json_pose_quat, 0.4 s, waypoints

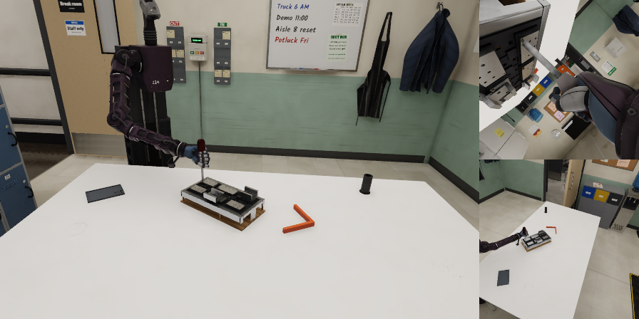R 652 -91 172, 99 -10 -10, 8 98 -16, 0, tips 30 53 86, 16 29 60, 5 28 60, -7 24 57, -18 24 55. Base. Camera 1539 -703 671, -68 61 -41, 66 75 2
{"arm": {"position": [0.652, -0.091, 0.172], "rotation": [0.666, -0.022, 0.741, -0.087], "gripper": 0.000, "thumb": [0.030, 0.053, 0.086], "index": [0.016, 0.029, 0.060], "middle": [0.005, 0.028, 0.060], "ring": [-0.007, 0.024, 0.057], "little": [-0.018, 0.024, 0.055]}, "base": [0.000, 0.000, 0.000]}

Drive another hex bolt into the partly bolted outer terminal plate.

{"arm": {"position": [0.651, -0.091, 0.169], "rotation": [0.667, -0.021, 0.739, -0.087], "thumb": [0.029, 0.055, 0.085], "index": [0.018, 0.038, 0.046], "middle": [0.004, 0.038, 0.050], "ring": [-0.009, 0.035, 0.046], "little": [-0.018, 0.035, 0.037]}}
